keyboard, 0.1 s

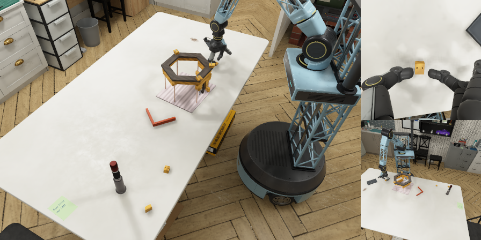R 242 1129 1584, 4 100 4, 64 -6 77, 32, tips 0 -29 157, 30 124 157, 0 26 160, -30 122 159. Base. Camera 1154, 0 73 68, 100 0 0

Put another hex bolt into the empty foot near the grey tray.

> d1 r11 w4 e6 x19 thumb 0 4 -1 middle 0 -3 0
